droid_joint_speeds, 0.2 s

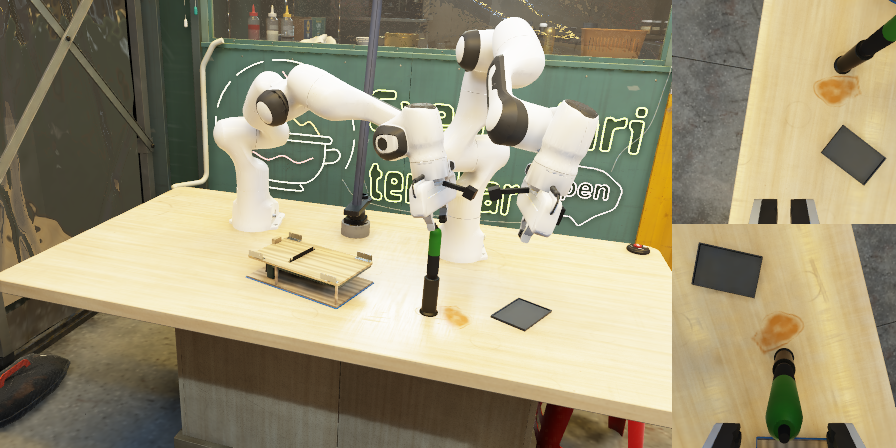R joints 41 49 27 66 -19 56 -9, 479 327 251, 6 24 -97, 96 -26 0, 56. L joints -32 7 12 116 15 60 -108, 602 526 290, 4 -24 -97, -99 -17 0, 8. Camera 1814 463 717, -90 -27 -34, -29 96 3

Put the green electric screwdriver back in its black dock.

[0.02, -0.07, 0.02, -0.15, 0.04, 0.21, -0.03, 0.30, 0.00, 0.00, 0.00, 0.00, 0.00, 0.00, 0.00, 0.89]
